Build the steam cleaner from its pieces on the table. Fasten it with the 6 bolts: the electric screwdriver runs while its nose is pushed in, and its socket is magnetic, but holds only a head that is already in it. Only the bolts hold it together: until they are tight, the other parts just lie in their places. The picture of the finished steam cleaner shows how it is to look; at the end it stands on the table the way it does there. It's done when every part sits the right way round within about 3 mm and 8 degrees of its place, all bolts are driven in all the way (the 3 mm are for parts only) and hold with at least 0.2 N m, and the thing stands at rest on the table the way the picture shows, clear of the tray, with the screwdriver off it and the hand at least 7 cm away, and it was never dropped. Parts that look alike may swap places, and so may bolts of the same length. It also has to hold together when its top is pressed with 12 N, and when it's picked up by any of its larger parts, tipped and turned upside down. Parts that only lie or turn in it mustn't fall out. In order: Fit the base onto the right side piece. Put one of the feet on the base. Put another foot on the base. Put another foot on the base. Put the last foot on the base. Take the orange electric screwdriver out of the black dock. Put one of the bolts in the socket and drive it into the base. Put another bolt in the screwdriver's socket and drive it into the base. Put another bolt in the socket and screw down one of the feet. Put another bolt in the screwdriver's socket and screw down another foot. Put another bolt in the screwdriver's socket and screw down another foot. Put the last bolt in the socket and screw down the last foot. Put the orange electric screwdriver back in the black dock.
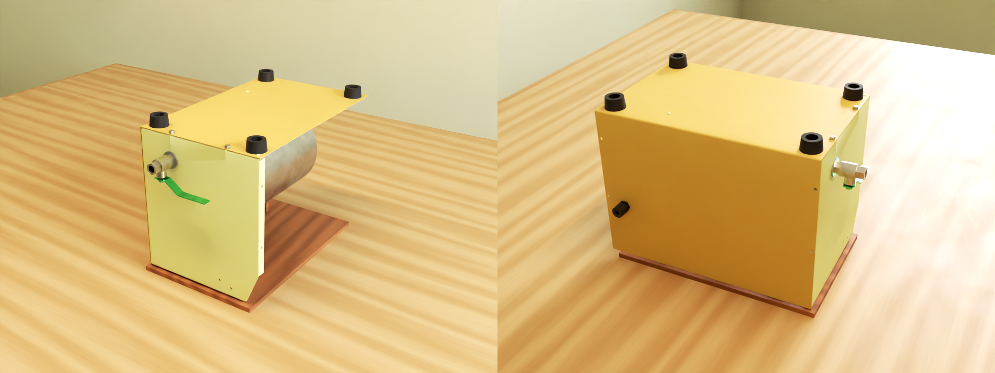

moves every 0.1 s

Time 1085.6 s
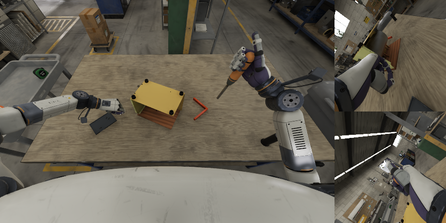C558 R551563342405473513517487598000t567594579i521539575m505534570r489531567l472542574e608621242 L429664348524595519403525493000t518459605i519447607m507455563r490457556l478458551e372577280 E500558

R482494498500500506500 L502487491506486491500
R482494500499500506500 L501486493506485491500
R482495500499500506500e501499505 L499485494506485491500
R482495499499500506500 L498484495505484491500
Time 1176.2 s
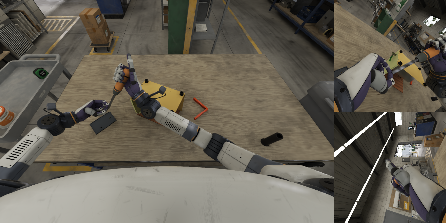C558 R448577346432427492485503599000t567594579i521537573m505532567r489529565l472541573e551626285 L428629334597525505509487401000t518459606i519446608m507455563r490457556l478458551e374602227 E500558

L502500500508490503500
L501500499511486506500
L501499498510484509500
L501499498509483510500
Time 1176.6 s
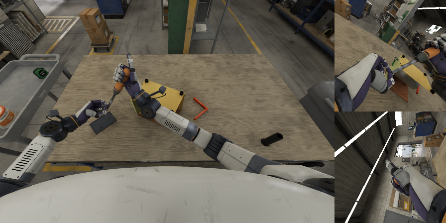C558 R448577346432427492485503599000t567594579i521537573m505532567r489529565l472541573e551626285 L428629334593530520522498402000t518459606i519446608m507455563r490457556l478458551e380606218 E500558

L501498498509483509500
L500499499510483509500
L501498499510482509500
L501498499510483508500
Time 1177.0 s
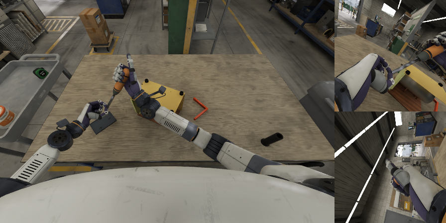C558 R447577346433427492485503599000t567594579i521537573m505532567r489529565l472541573e551626285 L427629335579537549546516413000t518459606i519446608m507455563r490457556l478458551e377601213 E500558

L500499498511484506500
L500500498512484505500
L502500498512484506500
L502500498512485506500
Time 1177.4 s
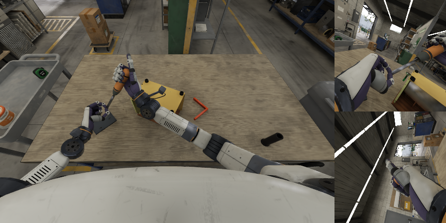C558 R447577346433426492484504599000t567594579i521537573m505532567r489529565l472541573e551626284 L427629335563534570561533428000t517459606i519446608m507455563r490457556l478458551e378601213 E500558

L501500499512485506500
L501500499513485505500
L501500499512485505500
L502500499511484506500
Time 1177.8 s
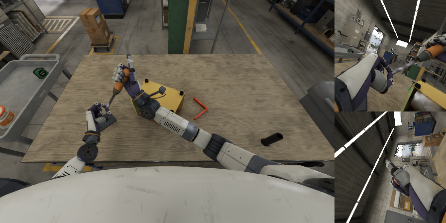C558 R447577346433426492484504599000t567594579i521537573m505532567r489529565l472541573e551626284 L426628335545525586571548449000t517459606i519446608m507455563r490457556l478458551e390613209 E500558

L502500499510482506500
L503500499509481505500
L503500499508482505500
L502500499503484503500t502493496
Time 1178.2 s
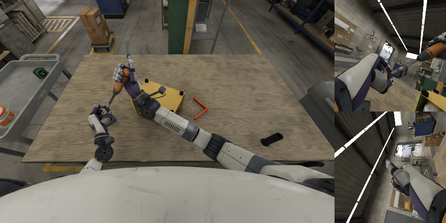C558 R447577346433426492484504599000t567594579i521537573m505532567r489529565l472541573e551626284 L426628335520516597576559474000t517459605i519446608m507455563r490457556l478458551e405623208 E500558

L502499498496487499500
L502499498491489496500e539511491
L502499498489491496500e541510491
L502499499492493497500
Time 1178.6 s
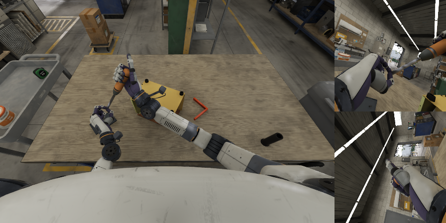C558 R447577346433427492484504599000t567594579i521537573m505532567r489529565l472541573e551626285 L426628335505524597582555482000t517459605i519446608m507455563r490457556l478458551e420629206 E500558

Li502508495
hold
hold
L500499500
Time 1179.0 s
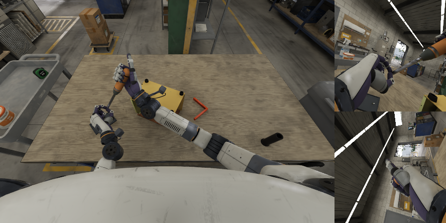C558 R448577346432427492485503599000t567594579i521537573m505532567r489529565l472541573e551626285 L426628335502527596583553483000t518458605i521447608m507455563r490457556l478458551e424629205 E500558

L501498500
L501498500500502500500t501495498i499507496
L501499501500505500500t500498500i499504498m500501501r500501500l500501501
L499499501500509499500m500501502r500501502l500501502
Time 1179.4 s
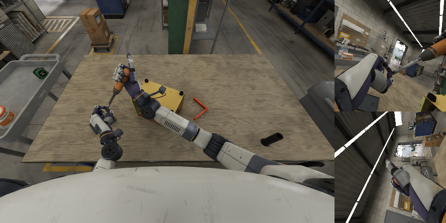C558 R447577346433427492485503599000t567594579i521536573m505532567r489529565l472541573e551626285 L426628335504527596582553481000t517457605i519446609m507455563r490457556l478458551e422629205 E500558

Ri500500495 L498499501499512499500i501504497m500501503r500501503
L499499501498513498500m500501503r500501503l501501502
L499499501495514497500l501501502
L499499501491515495500m500500502
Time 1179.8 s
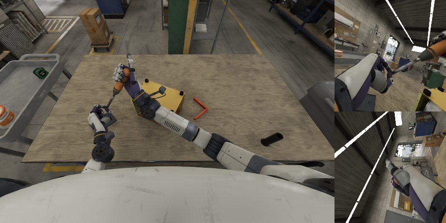C558 R448577346433427492485503599000t567594579i521536573m505532567r489529565l472541573e551626285 L426628335521530593579550466000t517457605i519446609m507456567r490459560l478460554e412624203 E500558

L499499501489515495500r500500501
L500499501488515495500
L499499501488515495500
L499498501488515494500
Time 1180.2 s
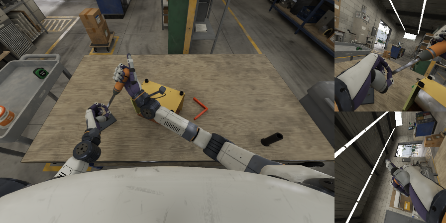C558 R448577346432427492485503599000t567594579i521536573m505532567r489529565l472541573e551626285 L426628335542541581573538443000t517457605i519446609m507456568r490459560l479460555e393614206 E500558

L499498501488515494500
L500498501488515495500
L500499501492510497500
hold
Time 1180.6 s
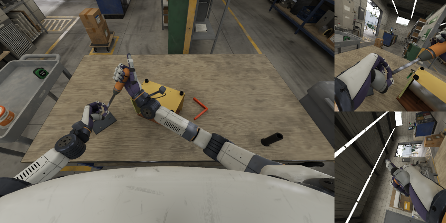C558 R448577346432427492485503599000t567594579i521536573m505532567r489529565l472541573e551626285 L426628334559548565563523426000t517457605i519446609m507456568r490459560l479460555e375597214 E500558

R499500499499500501500
hold
hold
hold
hold
